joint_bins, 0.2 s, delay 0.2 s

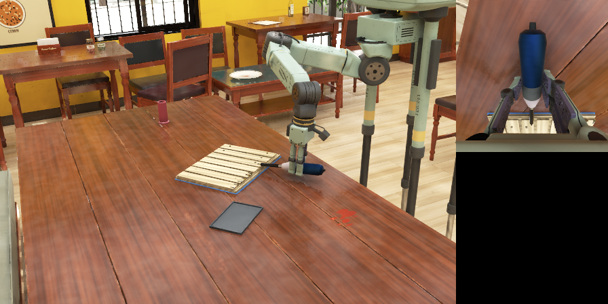R joints 28 106 -98 111 -81 81 -43, 655 191 42, 5 -7 -100, 83 56 0, 37. Torso joints 606. Base. Camera 1397 1374 690, -36 -85 -39, -91 41 -5

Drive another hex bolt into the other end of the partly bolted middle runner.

146 120 142 111 148 128 114 42 128 128 128 128
